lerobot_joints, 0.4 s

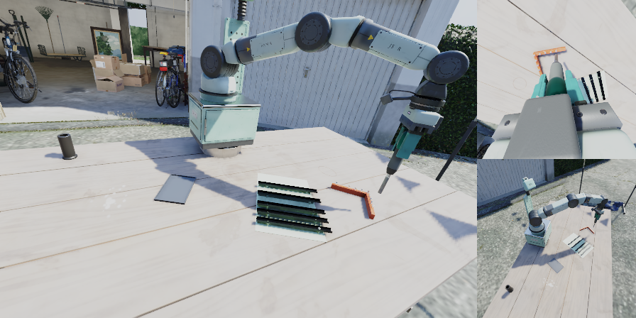R joints -30 65 3 40 -2 75 -12, 573 316 232, 0 0 -100, 69 -72 0, 34. Camera 861 -373 451, -77 43 -47, 43 90 11
{"j1.pos": -30.2, "j2.pos": 64.7, "j3.pos": 2.5, "j4.pos": 40.3, "j5.pos": -2.4, "j6.pos": 75.1, "j7.pos": -11.8, "grip.pos": 36}

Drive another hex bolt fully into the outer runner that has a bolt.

{"j1.pos": -30.2, "j2.pos": 65.3, "j3.pos": 2.7, "j4.pos": 39.8, "j5.pos": -2.4, "j6.pos": 75.1, "j7.pos": -12.2, "grip.pos": 0}
